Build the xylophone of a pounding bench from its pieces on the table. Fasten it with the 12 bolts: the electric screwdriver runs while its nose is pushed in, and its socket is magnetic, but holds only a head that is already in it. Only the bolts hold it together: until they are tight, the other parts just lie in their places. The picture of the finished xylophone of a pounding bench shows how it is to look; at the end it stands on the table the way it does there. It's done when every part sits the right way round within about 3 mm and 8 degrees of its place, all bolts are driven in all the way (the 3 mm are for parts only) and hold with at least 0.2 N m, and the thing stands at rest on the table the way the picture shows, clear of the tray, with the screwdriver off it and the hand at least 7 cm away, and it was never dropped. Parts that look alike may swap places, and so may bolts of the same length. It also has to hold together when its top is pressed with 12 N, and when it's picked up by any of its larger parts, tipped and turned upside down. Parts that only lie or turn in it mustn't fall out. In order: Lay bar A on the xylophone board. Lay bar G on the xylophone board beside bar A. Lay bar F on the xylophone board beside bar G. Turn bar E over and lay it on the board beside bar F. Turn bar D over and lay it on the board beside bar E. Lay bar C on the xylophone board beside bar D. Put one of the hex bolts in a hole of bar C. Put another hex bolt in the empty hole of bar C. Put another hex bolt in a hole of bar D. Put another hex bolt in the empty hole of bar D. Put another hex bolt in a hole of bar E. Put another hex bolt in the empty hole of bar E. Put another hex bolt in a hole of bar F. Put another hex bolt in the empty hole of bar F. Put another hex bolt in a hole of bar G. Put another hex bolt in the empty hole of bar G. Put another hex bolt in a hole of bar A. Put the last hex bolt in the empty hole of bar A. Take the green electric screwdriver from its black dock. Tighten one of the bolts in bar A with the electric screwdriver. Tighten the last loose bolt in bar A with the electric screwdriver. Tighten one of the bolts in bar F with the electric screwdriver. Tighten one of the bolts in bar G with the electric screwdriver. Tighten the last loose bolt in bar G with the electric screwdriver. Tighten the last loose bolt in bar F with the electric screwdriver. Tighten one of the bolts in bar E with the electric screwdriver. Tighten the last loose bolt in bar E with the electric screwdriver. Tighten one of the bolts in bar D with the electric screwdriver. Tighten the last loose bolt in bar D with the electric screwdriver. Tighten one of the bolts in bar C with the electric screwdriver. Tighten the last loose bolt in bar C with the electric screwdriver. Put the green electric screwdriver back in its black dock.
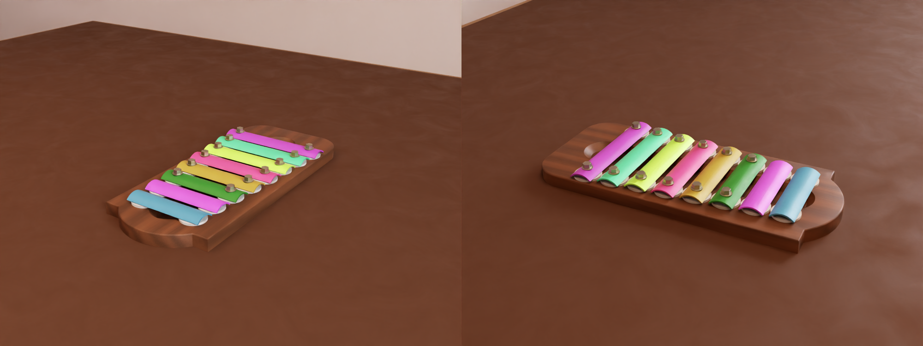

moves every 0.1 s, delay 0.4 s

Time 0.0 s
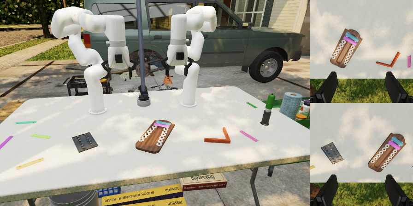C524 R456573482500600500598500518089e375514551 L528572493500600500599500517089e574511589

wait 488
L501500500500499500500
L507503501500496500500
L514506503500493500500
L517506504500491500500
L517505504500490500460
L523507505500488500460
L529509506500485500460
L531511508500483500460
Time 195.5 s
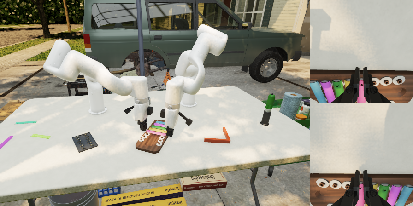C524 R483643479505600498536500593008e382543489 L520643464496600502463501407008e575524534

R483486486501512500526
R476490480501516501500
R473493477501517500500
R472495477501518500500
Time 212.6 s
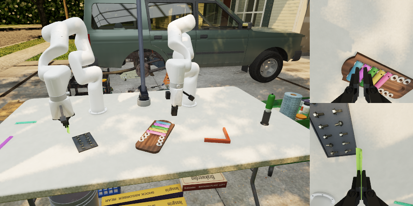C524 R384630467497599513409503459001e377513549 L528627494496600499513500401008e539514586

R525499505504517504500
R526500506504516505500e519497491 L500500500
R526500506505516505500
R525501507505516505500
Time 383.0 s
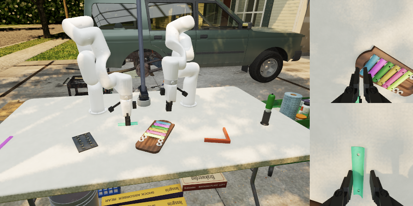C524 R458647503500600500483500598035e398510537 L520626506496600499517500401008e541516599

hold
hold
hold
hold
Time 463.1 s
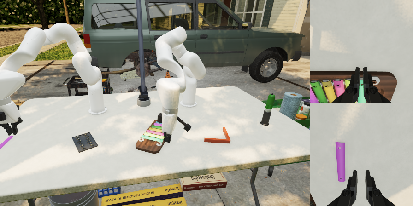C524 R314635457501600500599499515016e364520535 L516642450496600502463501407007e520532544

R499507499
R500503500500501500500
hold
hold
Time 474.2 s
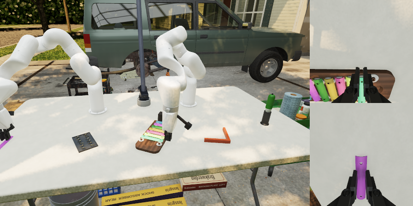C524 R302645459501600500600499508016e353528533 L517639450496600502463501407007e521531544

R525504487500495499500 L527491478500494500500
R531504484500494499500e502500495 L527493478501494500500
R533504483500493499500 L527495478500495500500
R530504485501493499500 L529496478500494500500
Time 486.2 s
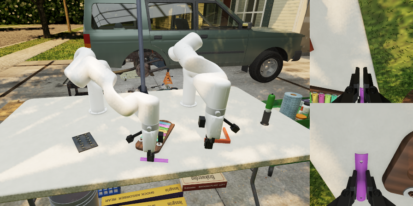C524 R495647422500600499509501600017e413552482 L557627417495600501491501400007e536544519

R500505502501499500504
R500503502 L496501500
R500500503 L491501500
R497493501 L480503502
R495486499500500500509 L470504504500500500523
R489484497500501499500 L459507504e486499508
R482490501 L455510503
R473496501500501498500e476488504 L455513503
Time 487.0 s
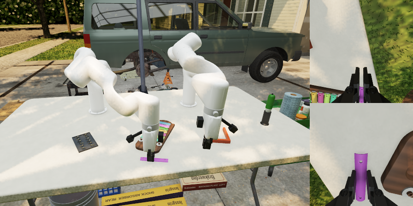C524 R495647423500600500508500600021e413552482 L554627417495600501491501400007e535545519

R470496501 L455516503500501500500
R472500501500500498500 L465519502
R480504502500500498500 L475525502
R486507501 L485525502
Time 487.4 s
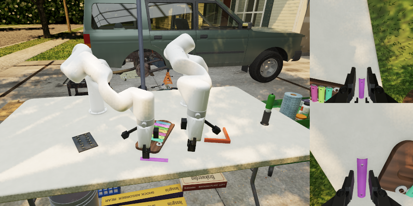C524 R488642423501600500509500600030e409547484 L536631419495600501491501400027e530545522

R493507501 L493519501e498506498
R498505502 L500509499
R499503500 L500504500
hold
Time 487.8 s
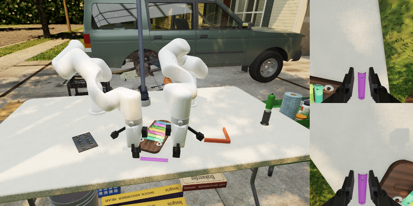C524 R478643424504600499509500600030e399542486 L522640420496600502490501400030e524550523

hold
hold
hold
hold
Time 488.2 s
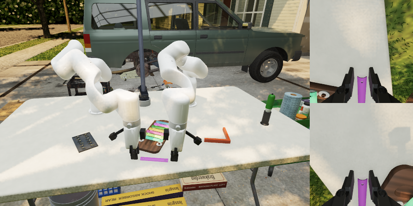C524 R477644424504600499510500600030e398542486 L521644420495600501490501400030e523552522

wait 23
R500500500500500500479 L500501500500500500478
R502502502 L498503501
R504505503 L497505502
R504507503501500499500e499506496 L496507502500501500500
R502507501 L497507500
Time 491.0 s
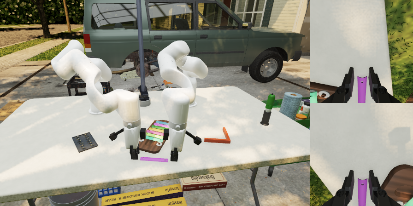C524 R477644424504600499509500600030e398542486 L521644420495600501490501400030e523552522

R502505500 L497505500
R505502501500500500500 L496502500
R503501500 L496501500
R504500499 L495501500
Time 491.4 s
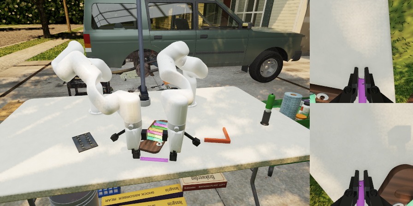C524 R478647425505600500510499600008e398544486 L520646421495600501490501401007e522552522

R506500500 L495501500
R507499500499500500497 L493500500
R507499501 L492500500
hold
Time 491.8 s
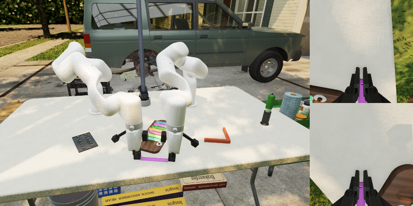C524 R479648425504600500510499599008e399545485 L519648421496600501490501401006e522553522

hold
R506499501500499498509
R500500500500500500500 L500500500500500500500
hold
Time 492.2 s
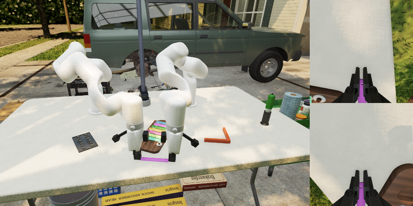C524 R479648425503600500510500599004e400545485 L519647421497600501490501400006e522554522

hold
hold
hold
hold
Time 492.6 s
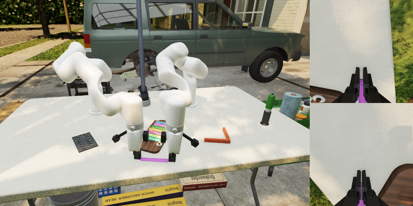C524 R479648425503600500510500599006e400545485 L519648420497600501491501400006e522554522

hold
R499500501500500499500
R498501502500499498500 L499500500500501501500
R500501501 L497500500
R502501501 L495500500
R504500500 L493500500
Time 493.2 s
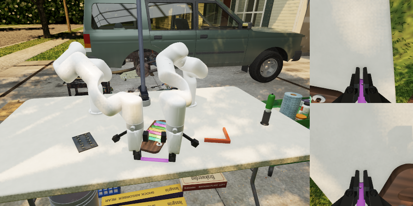C524 R479648425503600500510500599008e400545485 L519648420497600501490501400006e522554522

R506500500500500500497 L492501501
L491501501
hold
R506499501500499499508
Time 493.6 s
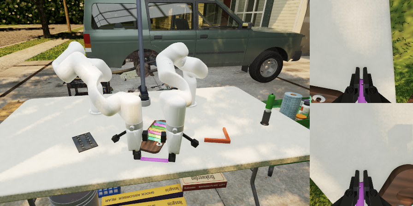C524 R479648425504600500510500600008e399544485 L519648420496600501490501400007e522554522

hold
hold
hold
hold
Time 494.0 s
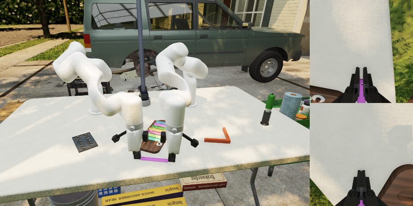C524 R479648425503600500510500599000e400545485 L519648420497600501490501400007e521554522

hold
hold
hold
hold
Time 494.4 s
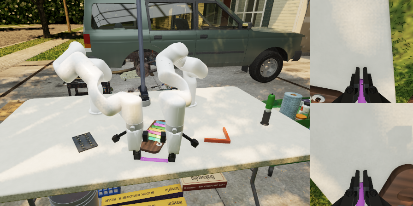C524 R479648425503600500510499599008e400545485 L519648420497600501490501400006e521554522

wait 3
R506496501 L492497501
R506491501 L492493502
R506483504499500498500 L491485503
R505477509499501498500 L491479507500502502500
R503476519500504498500 L489479514500505502500
R502481531500506499500e491479517 L487485521500508501500
R501489539500508499500 L485492528500510501500
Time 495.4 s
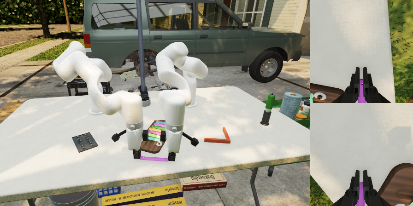C524 R479646425503600500510499599007e400544485 L519646421497600501490501400006e521554522

R501494542500509499500e501473526 L484495531500511501500e497477523
R501497543500509499500e509470532 L483499532501511501500
R501499541500509498500e513471534 L483502532501511501500
R500502534500508498500 L483505528501509501500
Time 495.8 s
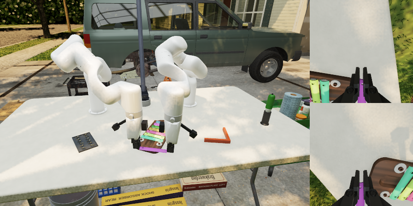C524 R478638435503600499518500598008e397536491 L517638427497600501482500402006e520546528

R501504527499506499500e511485522 L485507523501507501500
R503506515499504499500 L489509515501505501500
R506506505e508499503 L492510508
R504504499 L492507504
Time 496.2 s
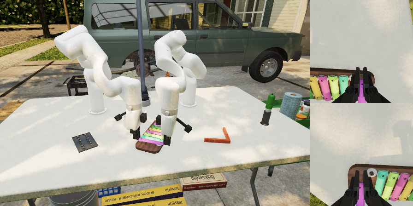C524 R476638453503600500532499595008e400524504 L514638440497600501468500405006e519538537

hold
R505498498
hold
hold
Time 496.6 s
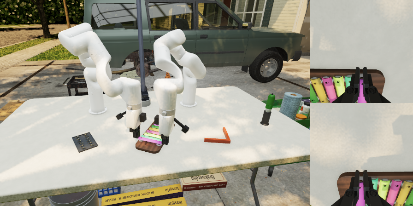C524 R475642459503600499537499593008e403520509 L512641444497600502464501407006e518536540

hold
hold
hold
hold
R505497498
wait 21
R504499499 L492502503
R504500499e504499503 L491504504
R504500499 L491505504
R506499498e506499502 L492504503
R506500498 L492503503
R506499498e505499503 L493503502
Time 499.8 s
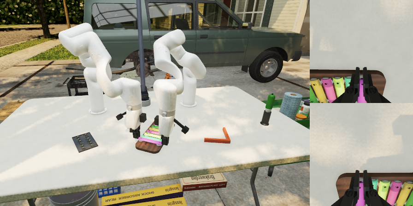C524 R475643459503600499537499593008e404521509 L512642444497600502464501407006e518536540

R504499498 L494502501
R502499499e504498504 L497501501
R501500499 L499501501500501501500
R500499500 L501501500
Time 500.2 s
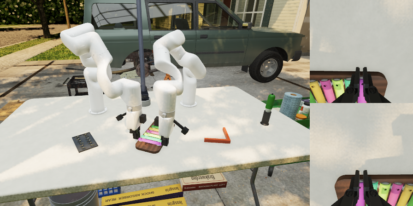C524 R475644459503600499537499593008e406520510 L512643444497600502464501407006e518537540

R497497501e503496508 L504498499
R494496501 L507496498
R496498501
hold
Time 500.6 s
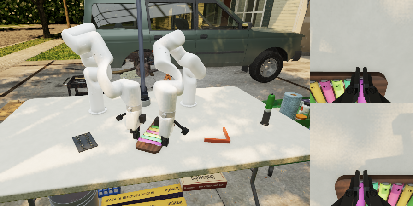C524 R475644459504600499537500593008e407520511 L512644444496600502463500407006e518537540

L500500500
hold
hold
hold
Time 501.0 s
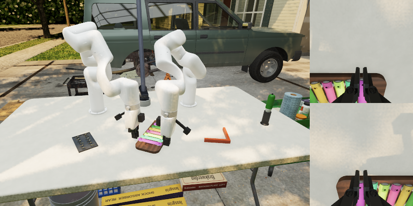C524 R474643460504600499537500593008e408518514 L514643444496600502463500407006e519536539

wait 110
R500499500 L500499500
R500496500 L500494500
R499493500 L502487501
R498489500499499501500 L512481504500498500500
R495487499498498502506 L523479509500495500540
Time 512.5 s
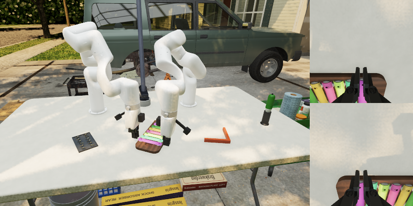C524 R474643460504600498537500593008e408518514 L514642443496600502463500407006e519536539

R489487497497495505500 L534480512500493500540
R481492497496492508500 L538481516501492500540e518480513
R480494496495491509500 L544482518501491499540
R480496497495491510500 L545481517500491499540
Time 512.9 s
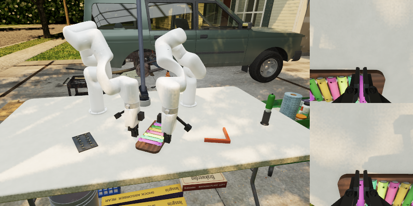C524 R473640460504600498536501593008e408517517 L516637444496600502464500407006e520534541

R479497496495491510500 L544483520501491499537e521482516
R480499497495491510500 L546483520501491499500
R479498496495491511500 L545485520501491500500
R479497496496491511500 L546485519501491500500
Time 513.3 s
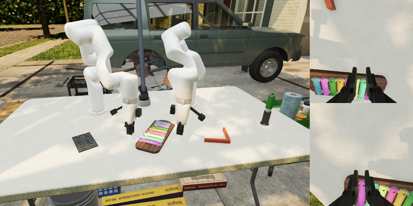C524 R466636459494600492526509596014e408514523 L533629450496600501476500403023e527525548

R480497495496492511500 L547486518501491499500e524488514
R480498495496492511500 L545487518501491499500
R481499496497491511500 L547484517500491499500
R478499496497491512500 L548481517500491499500
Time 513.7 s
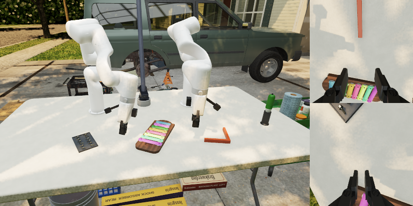C524 R457635457481597483510519598014e408513526 L553621459496600501489501401059e537517555

R479500498497492512500 L547483517501491499500e497500505
R479499497497492512500 L547484517501490499500
R479500498498492512500 L546484518501490500500
R481499498498493512500 L544485518500491500500
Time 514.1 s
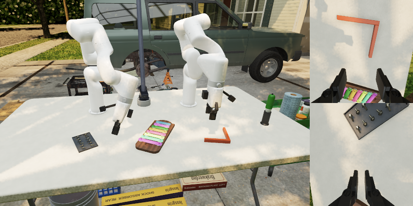C524 R448634455468591475493525597014e408513528 L574615467497600501503501400060e547513561

R481501497498493512500 L546484517500491499500
R481502497499493512500 L547484517501491499500e508499496
R480502497499493513500 L547484519501490499500
R480501496499493513500 L545487520500491500500
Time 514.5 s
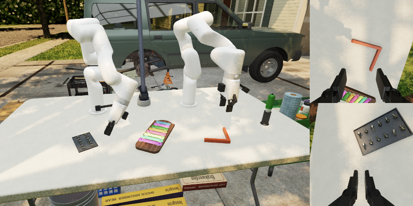C524 R439633454456583467477525594014e408512529 L594608474497600501518501402060e547512563

R479501496499494513500 L547486518500491500500
R480500496499494513500 L544485515500491499500
R480502498500494513500 L545484514500490499500
R479503498500495513500 L548486517500490500500
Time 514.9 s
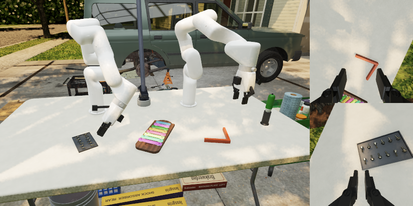C524 R430634452445574460462521590014e409513527 L615601482498600501531501405060e550512562

R480503496500495513500 L549487519500491499500
R480505497500495514500 L548487518501491499500
R484509497500496511500 L546490518501491500500
R489513498500497508500 L543494517500491500500e539508516
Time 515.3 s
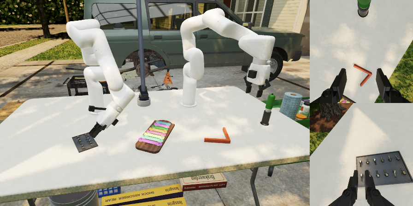C524 R420634451436562454450512586014e409514523 L635594489499600500545501411060e562511564

R493512499500498505500 L534503513500493499500
R499508500 L523512510500495499500
R500504499 L512514504
R500502500 L505513502
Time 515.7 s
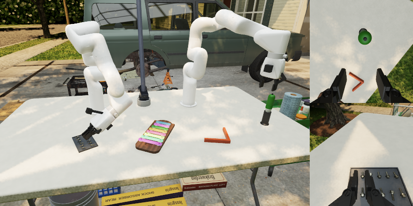C524 R412637449429549450443502582014e410517517 L657589498499600500557501418060e580512570

L499508499
hold
hold
hold
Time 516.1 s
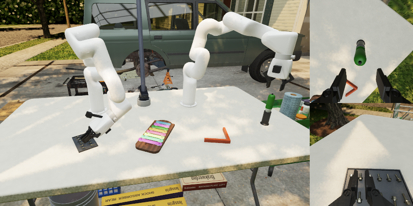C524 R410641449428546449442499581014e411520512 L669592503499600500564500423060e590515574

hold
hold
hold
hold
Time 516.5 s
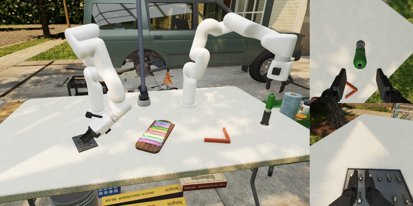C524 R410641449428546449442499581014e412520512 L668594502500600500564500423060e590515574

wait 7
R500502499
R499506497499501500500
R497509497
R496509498500501501500
R497507498
R498504498
R499501498
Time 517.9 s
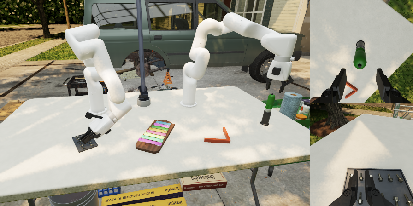C524 R410642448427546449442500582014e412521510 L668594502500600500564500423060e590515574

hold
hold
R500500500500500500486
hold
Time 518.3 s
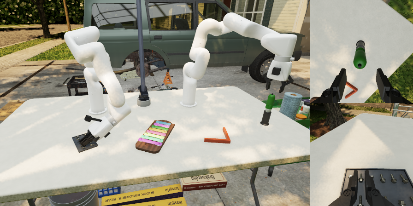C524 R409645447427545449443499582014e412523507 L668594502500600500564500423060e590515574

hold
hold
hold
hold
hold
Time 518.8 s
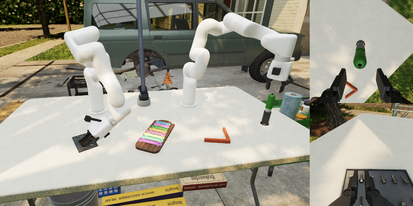C524 R409645447427545449443499582012e412523507 L668594502500600500564500423060e590515574

hold
hold
hold
hold
